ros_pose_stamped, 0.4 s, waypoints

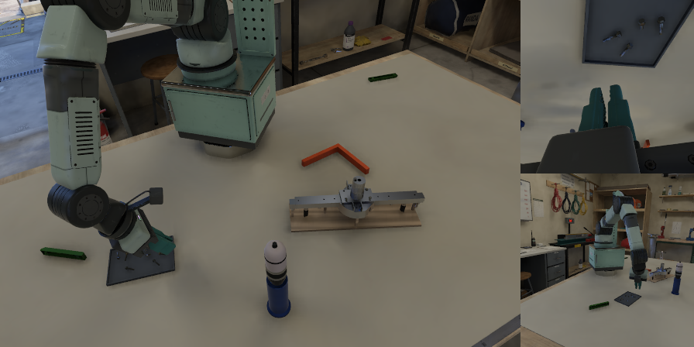R 457 47 64, -35 28 -89, -62 -78 0, 8. Camera 799 422 670, -68 -28 -68, -32 94 -7
pose: {position: {x: 0.4571, y: 0.0472, z: 0.0640}, orientation: {x: -0.919, y: 0.321, z: 0.216, w: 0.078}}
gripper: {position: 0.0081}

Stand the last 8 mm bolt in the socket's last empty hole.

pose: {position: {x: 0.4746, y: -0.0173, z: 0.0404}, orientation: {x: -0.930, y: 0.298, z: 0.205, w: 0.066}}
gripper: {position: 0.0091}
